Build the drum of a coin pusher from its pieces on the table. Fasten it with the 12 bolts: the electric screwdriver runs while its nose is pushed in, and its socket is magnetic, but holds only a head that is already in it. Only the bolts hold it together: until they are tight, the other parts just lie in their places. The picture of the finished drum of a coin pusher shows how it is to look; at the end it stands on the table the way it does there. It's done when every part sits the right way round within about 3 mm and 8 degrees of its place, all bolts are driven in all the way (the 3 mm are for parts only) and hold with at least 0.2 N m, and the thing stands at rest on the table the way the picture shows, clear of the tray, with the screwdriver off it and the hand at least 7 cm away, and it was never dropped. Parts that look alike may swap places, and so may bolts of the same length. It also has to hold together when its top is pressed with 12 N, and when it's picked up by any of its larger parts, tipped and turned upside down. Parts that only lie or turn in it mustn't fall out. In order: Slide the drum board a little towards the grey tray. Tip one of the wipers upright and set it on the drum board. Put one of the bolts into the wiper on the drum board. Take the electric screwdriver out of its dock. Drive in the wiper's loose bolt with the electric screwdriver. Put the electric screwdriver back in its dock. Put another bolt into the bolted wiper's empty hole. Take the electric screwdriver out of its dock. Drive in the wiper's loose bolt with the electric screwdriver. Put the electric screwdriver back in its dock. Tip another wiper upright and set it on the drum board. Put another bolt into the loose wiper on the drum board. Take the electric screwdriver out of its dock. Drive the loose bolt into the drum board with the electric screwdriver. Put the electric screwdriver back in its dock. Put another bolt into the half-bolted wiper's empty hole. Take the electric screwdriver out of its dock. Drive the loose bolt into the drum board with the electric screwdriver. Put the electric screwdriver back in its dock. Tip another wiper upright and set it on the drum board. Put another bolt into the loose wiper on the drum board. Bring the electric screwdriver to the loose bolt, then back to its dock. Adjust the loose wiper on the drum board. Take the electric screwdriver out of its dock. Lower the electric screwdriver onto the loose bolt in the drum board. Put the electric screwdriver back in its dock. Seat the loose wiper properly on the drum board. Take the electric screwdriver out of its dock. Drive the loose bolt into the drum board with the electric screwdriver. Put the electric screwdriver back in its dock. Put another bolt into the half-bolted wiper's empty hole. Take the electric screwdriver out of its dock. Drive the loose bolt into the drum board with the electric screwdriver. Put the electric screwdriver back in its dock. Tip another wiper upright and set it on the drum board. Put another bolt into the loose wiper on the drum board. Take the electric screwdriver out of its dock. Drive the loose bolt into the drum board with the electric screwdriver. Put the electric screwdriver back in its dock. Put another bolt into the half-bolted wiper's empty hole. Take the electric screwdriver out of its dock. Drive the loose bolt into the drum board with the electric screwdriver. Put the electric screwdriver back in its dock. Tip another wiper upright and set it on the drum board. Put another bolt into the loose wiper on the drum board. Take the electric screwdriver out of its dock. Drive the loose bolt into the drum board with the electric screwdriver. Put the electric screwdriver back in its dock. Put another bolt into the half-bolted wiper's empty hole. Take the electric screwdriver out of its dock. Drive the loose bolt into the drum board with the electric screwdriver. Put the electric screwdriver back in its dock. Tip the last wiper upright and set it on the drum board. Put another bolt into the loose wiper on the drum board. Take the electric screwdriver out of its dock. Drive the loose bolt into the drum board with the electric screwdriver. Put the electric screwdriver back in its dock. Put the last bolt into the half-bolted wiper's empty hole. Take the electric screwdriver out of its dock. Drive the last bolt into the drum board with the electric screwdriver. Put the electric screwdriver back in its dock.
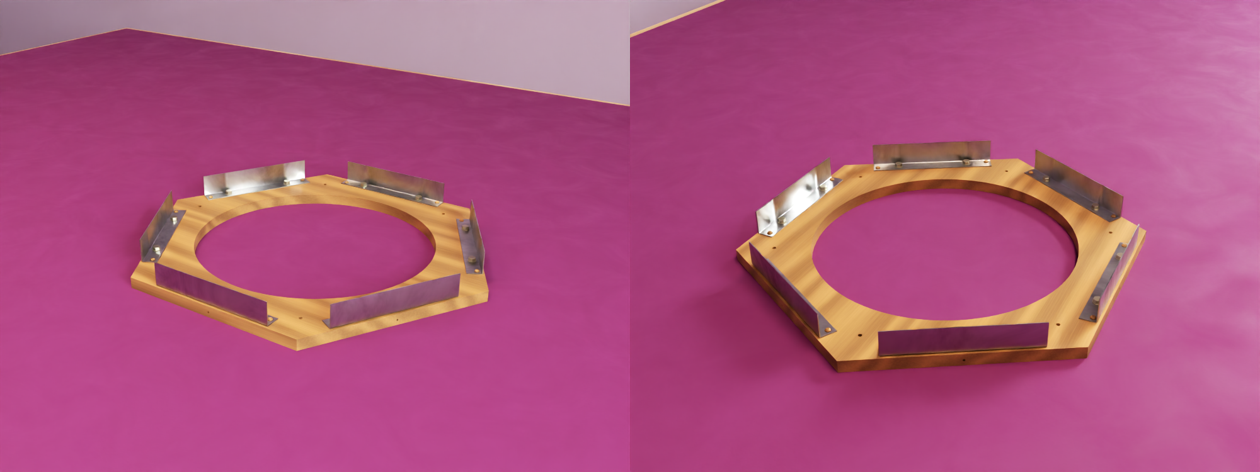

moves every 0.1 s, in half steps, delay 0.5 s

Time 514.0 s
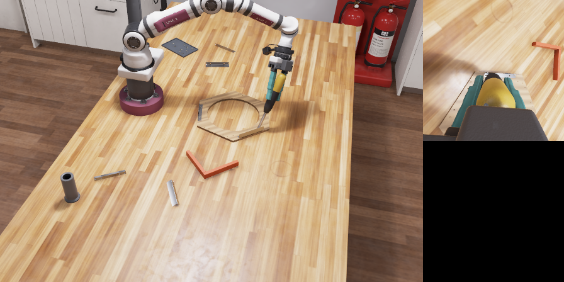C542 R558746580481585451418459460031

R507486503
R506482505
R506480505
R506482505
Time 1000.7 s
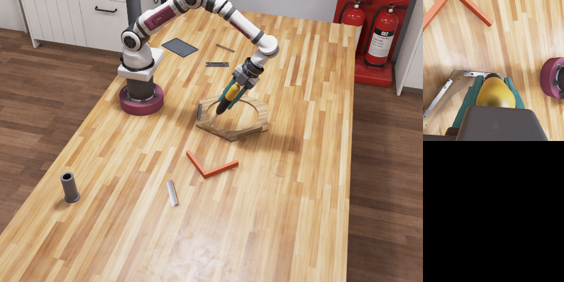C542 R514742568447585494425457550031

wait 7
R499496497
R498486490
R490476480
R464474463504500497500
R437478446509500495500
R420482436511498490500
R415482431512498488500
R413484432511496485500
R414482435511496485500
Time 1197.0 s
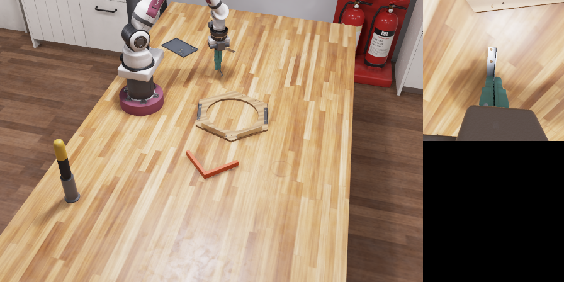C542 R511765656500600500401500488000

R501504447498576499500
R501506447497574501500
R501512447497562501500
R500518449498546499500
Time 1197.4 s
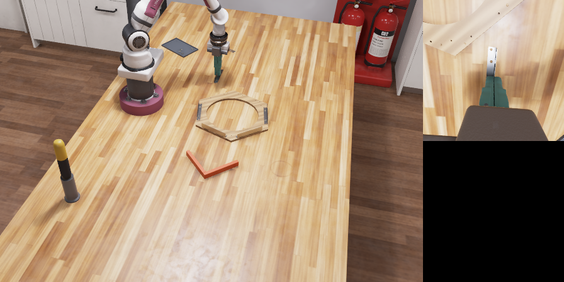C542 R511765645500600500408500540000

R499526464498526499500
R501528485
R499522497
hold
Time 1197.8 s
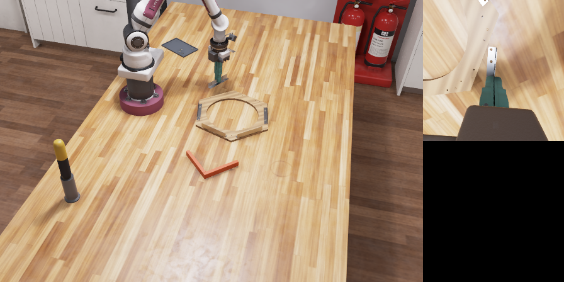C542 R511766635500600501442499581000

hold
hold
hold
hold
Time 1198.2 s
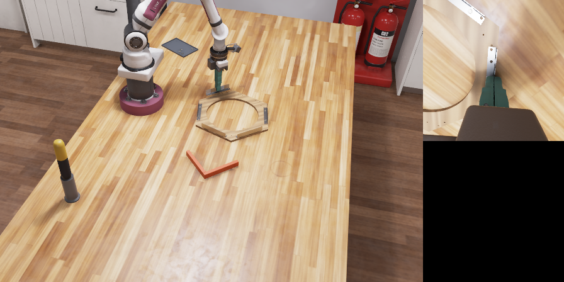C542 R511770629500600501456499590000

hold
hold
hold
hold
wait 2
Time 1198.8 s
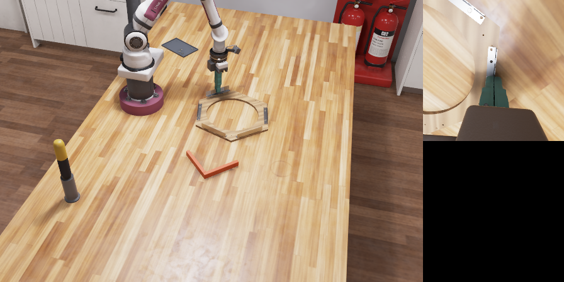C542 R511771629500600500455500590000

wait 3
R498504499
R496510498500502500500
R495512497
R498508499
hold
R500500500
hold
hold
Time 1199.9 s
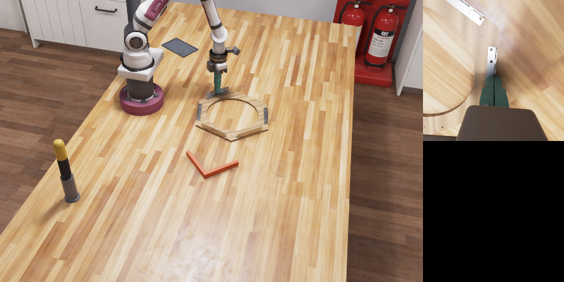C542 R510773629500600500456500590000

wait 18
R500502500
R500506500
R500510500
hold
hold
R500502500
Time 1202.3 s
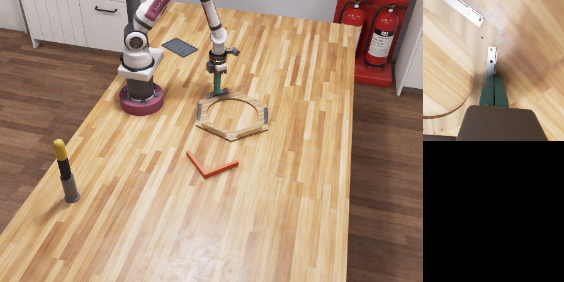C542 R510773628500600500456500590000

hold
hold
hold
hold
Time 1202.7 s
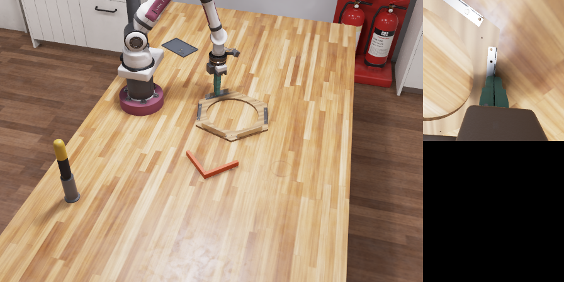C542 R510775628500600500456500590000

hold
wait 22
R500502500500500500514
R500502500500500500512
hold
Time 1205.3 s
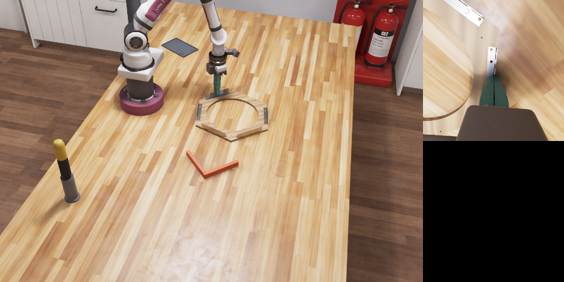C542 R510775628500600500456500590000

hold
hold
hold
R500492500
R500480500
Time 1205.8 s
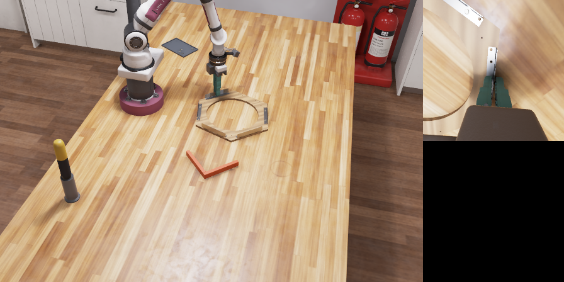C542 R510775628500600500456500590013

R500472500
R500472500
R499480502
R499490502
hold
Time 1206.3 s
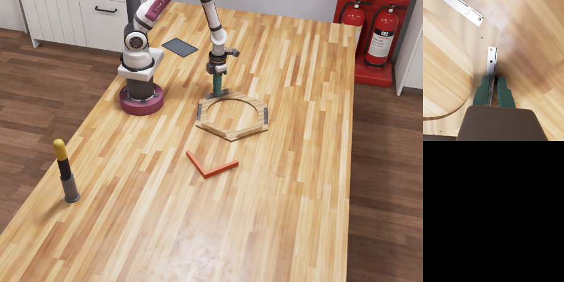C542 R510774628500600500456500590012

hold
hold
hold
hold
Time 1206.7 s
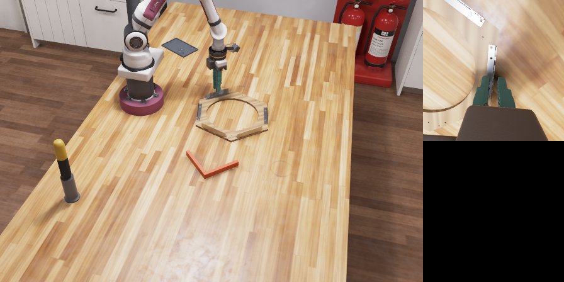C542 R510769629500600500456500590012

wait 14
R495496511500496500500
R489490524500490500500
R485490533499468502500
R480494537499446502500
R480498537501432503500
R481498535501428503503
R483498536501426503500
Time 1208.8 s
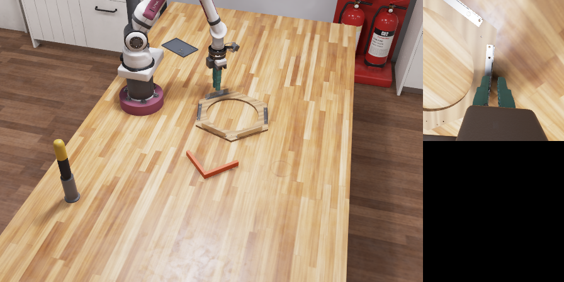C542 R509768631500600500453500588012

R483498536501424503500
R483500536503424504496
R484500534503424504500
R484500534501426503500
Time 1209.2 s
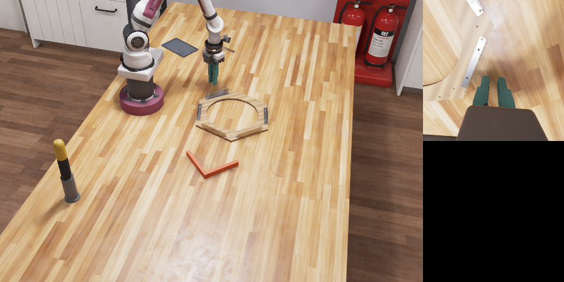C542 R505767638499600499420500560012

R484500534501426503505
R484500534501426503500
R484500534503426504500
R484500534502424505500
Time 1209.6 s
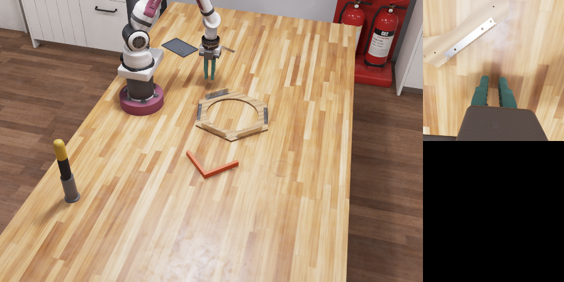C542 R501767645498600498401498510015

R482500533502424505500
R484500534503426504500
R484500534503426504500
R484500534501426503500
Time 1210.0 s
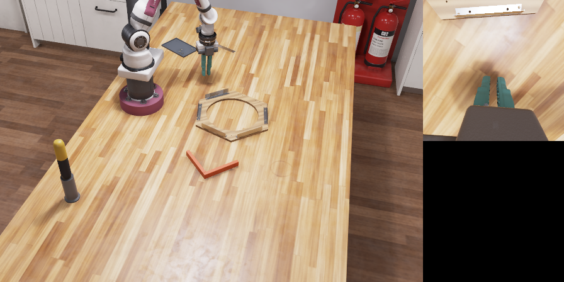C542 R499767651498600497407497465010

R485500533500426504500
R485500533502426505500
R484502534502424505500
R482502533503424504500
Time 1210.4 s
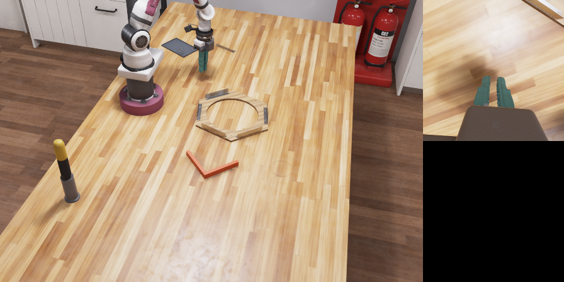C542 R495767659497600496444495417010

R484500534502426505500
R484500534502426505500
R482500533502426505500
R482500533502426505500
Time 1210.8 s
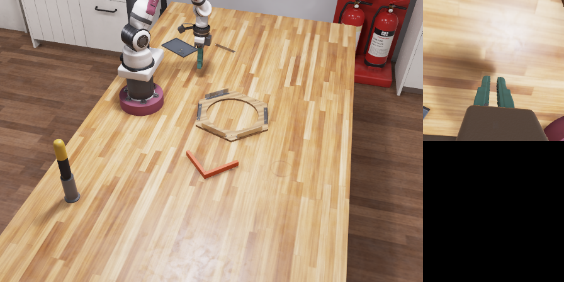C542 R492767665497600494494494400010

R482500533502426505500
R484500534502424505500
R484500534502424505500
R484500534502426505500
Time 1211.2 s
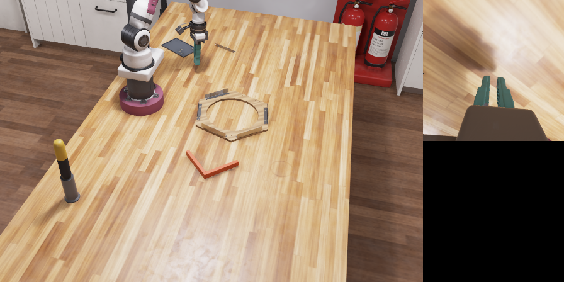C542 R489767673497600493546495411010

R484502534501426507500
R484502534501426507500
R484502534501426507500
R484502534502426505500
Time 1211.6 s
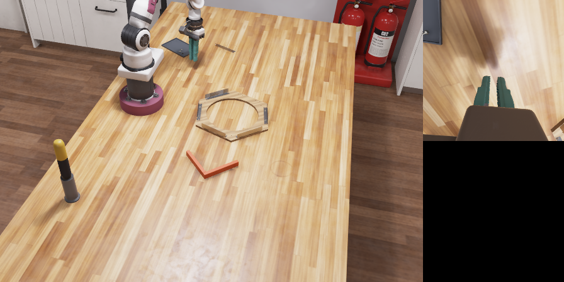C542 R486767680497600492585498448010

R484502534502426505500
R484500534501426507500
R484502534499424506500
R484504534499424506500
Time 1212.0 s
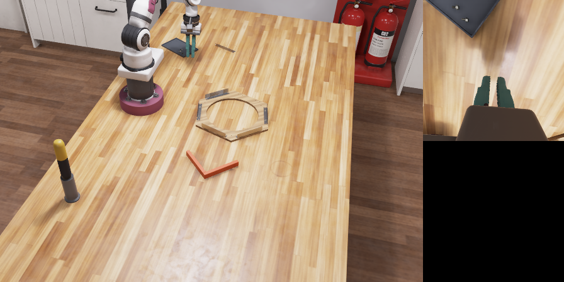C542 R482767687497599490600502498010

R484502534501426507500
R482502533500426509500
R483504536500426509500
R482506538501432507500
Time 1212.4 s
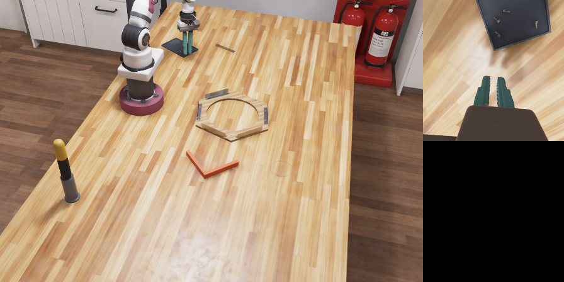C542 R479768694499599489590506544010

R483504536502444505500
R485506533500464504500
R487510527501484503500
R492508516
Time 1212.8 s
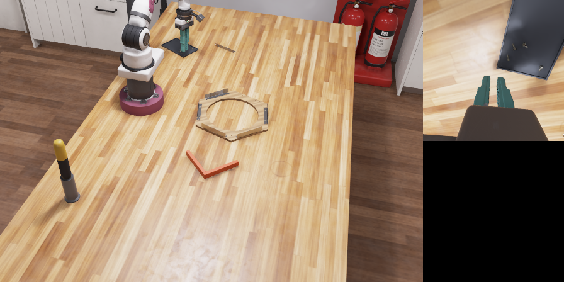C542 R475768702500599487548511587010

hold
hold
R500500500
hold
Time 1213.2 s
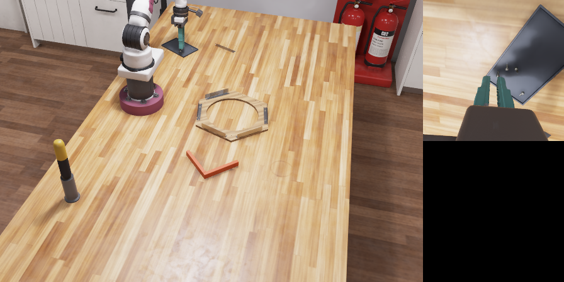C542 R472770709500599487522513597010

hold
hold
hold
hold
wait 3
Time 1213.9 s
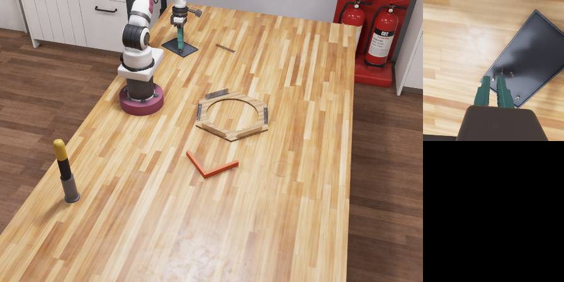C542 R471770710500599488522512597010

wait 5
R503502499
R511518496
R521540492
R520542490
R512522493
R504506497501502498500
hold
hold
hold
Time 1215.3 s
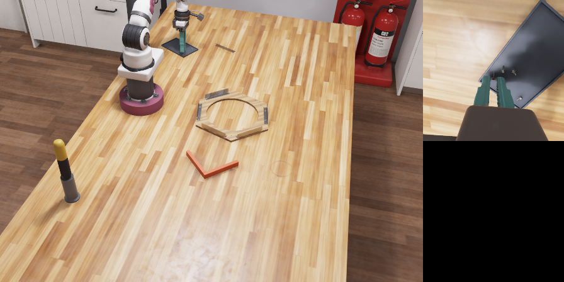C542 R474776709500599487522512597010

hold
hold
hold
hold
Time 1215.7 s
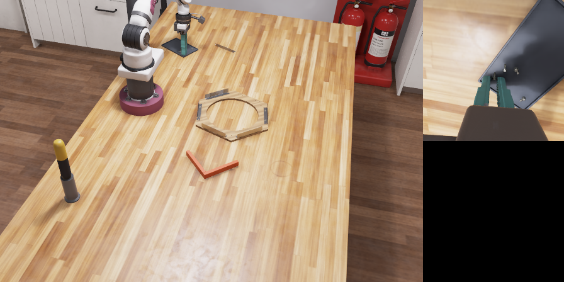C542 R475777708501599488523512597010

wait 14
R500500500500500500490
hold
hold
hold
hold
hold
hold
hold
hold
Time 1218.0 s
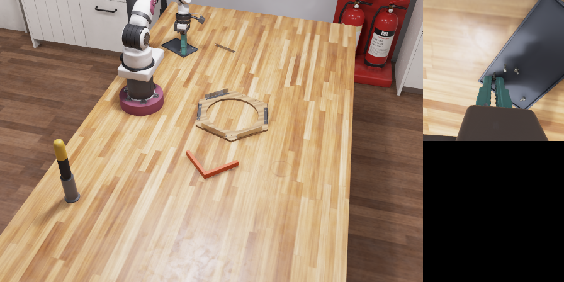C542 R475777708501599488523512597006

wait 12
R501492498
R504474497
R510462485496510503500
R519462460491530505500
R525468443484550506500
R526478441481566508500
R522486444478574509500
R520490448475574510500
R520490448475574510500
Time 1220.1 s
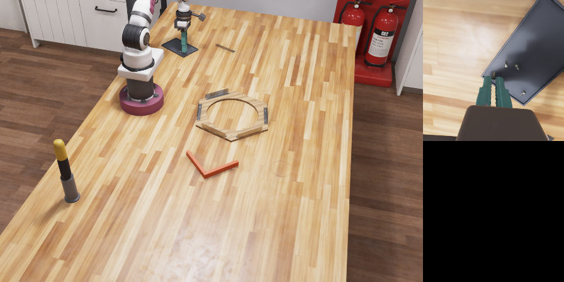C542 R476772706499599487528513595006

R520492448476574513500
R520492448476574513500
R520492448475574515500
R520492448475572515500
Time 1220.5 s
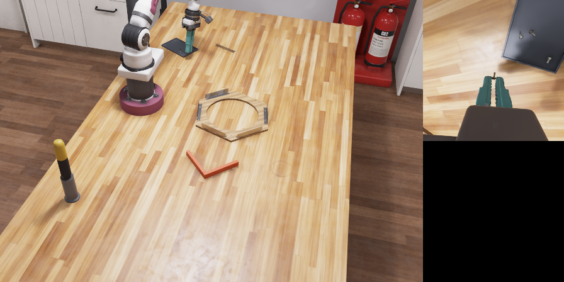C542 R481768695487597479562524575006

R519494449475572515500
R519494447474572517500
R519494447475572519500
R519494447475570521500
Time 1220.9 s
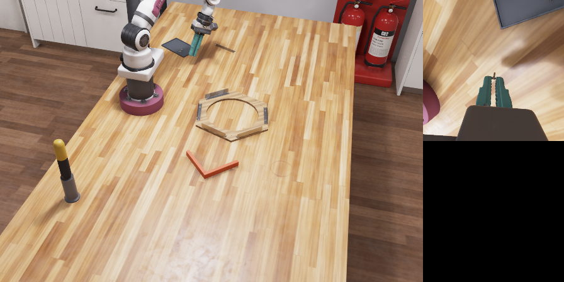C542 R485766684466591476587540529006

R519496447475570524500
R519496447476570526500
R519498447476568526500
R519498445477566529500
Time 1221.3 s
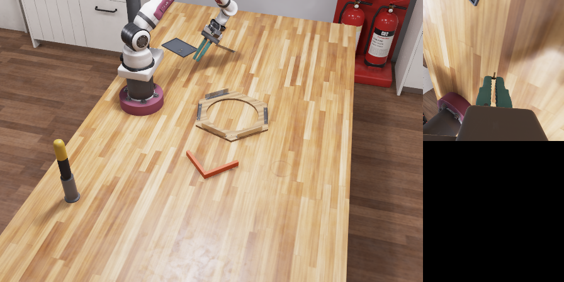C542 R489764673446583485583550475006

R518498444478566532500
R518498444480566533500
R519498445481566535500
R519498445482566538500
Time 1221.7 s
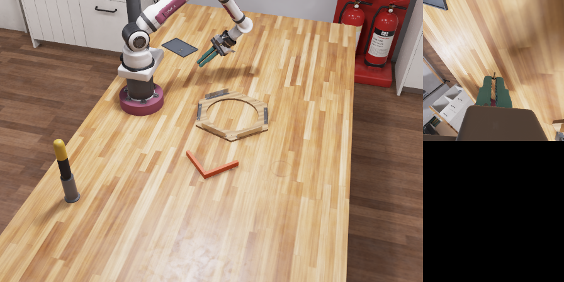C542 R493763660428569508543553427006

R518498444484564539500
R516498443487562541500
R517500441491562542500
R518502438495562544500
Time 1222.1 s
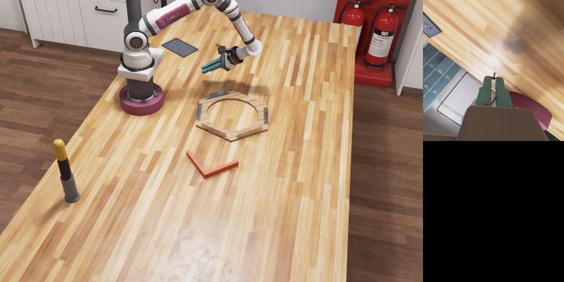C542 R497763649425556535492545411006

R520504434496562547500
R517514440499552539500
R511532454500530524500
R504544473499512511500
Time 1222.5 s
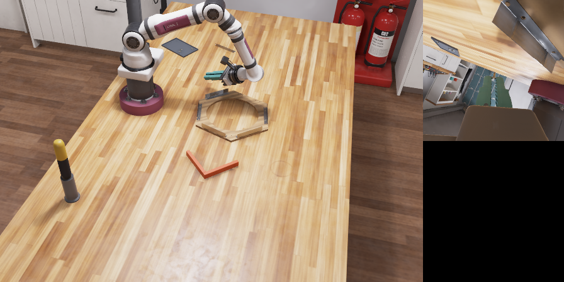C542 R500762638432542561447529420006

R500542491
R497530501
R498516504
hold
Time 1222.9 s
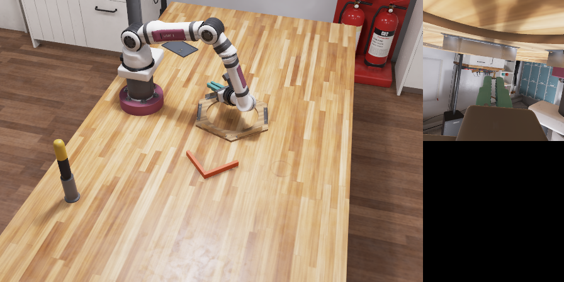C542 R504764624456524586411503454006

hold
hold
hold
hold
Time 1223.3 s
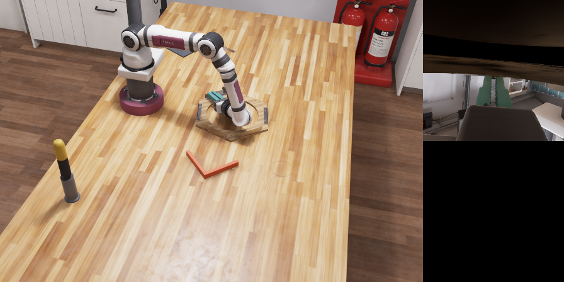C542 R503771622457523587410500456006

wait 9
R501502503
R503502504
R501502503
R499502502
R499502502
hold
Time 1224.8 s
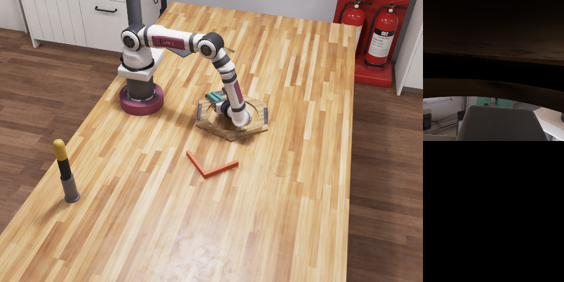C542 R504772623457523587410500456006

R500502500
R500504500
R500504500
R501504498
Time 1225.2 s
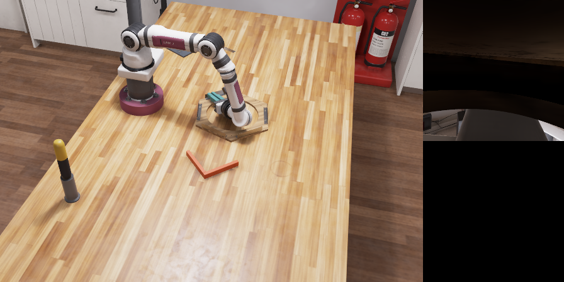C542 R504772623457523587410500456006

R501504498
R501504498
R500504500
R500504500
hold
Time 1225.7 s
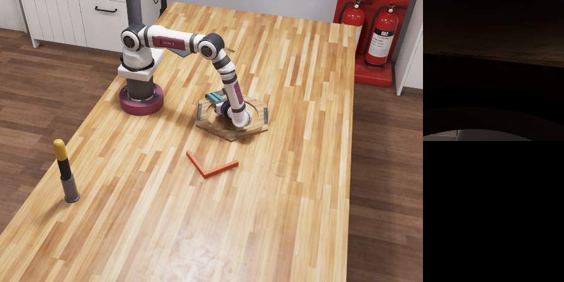C542 R504773623457523587410500456006

hold
hold
hold
hold
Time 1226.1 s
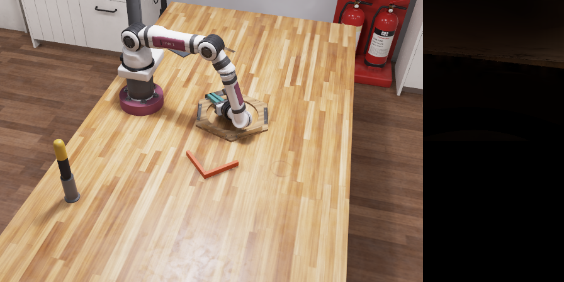C542 R504774623457523587410500456006

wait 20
R498502504
hold
hold
hold
hold
hold
hold
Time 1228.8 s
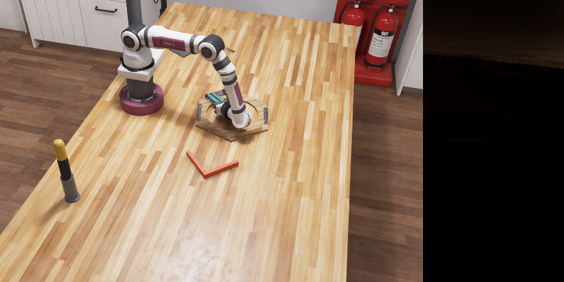C542 R504774624457523587410500456006

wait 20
R500500500
hold
hold
hold
hold
hold
hold
hold
R500500500500500500514
R500500500500500500506
hold
hold
hold
R503492495
R505482489500500500510
R507472486
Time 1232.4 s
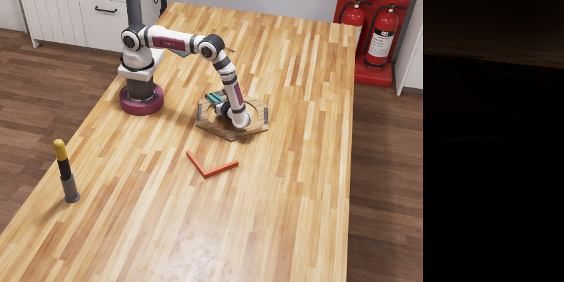C542 R504774623457523587410500456012

R506466487
R504468491
R503476493
R502488496
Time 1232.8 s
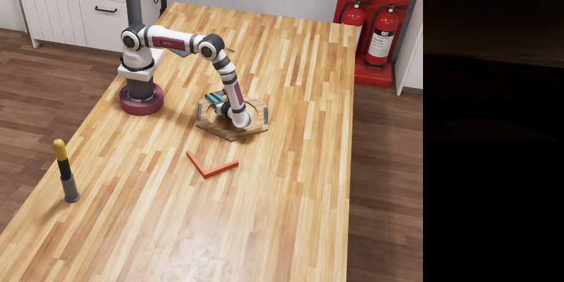C542 R504772622457524587410500456012

hold
hold
hold
hold
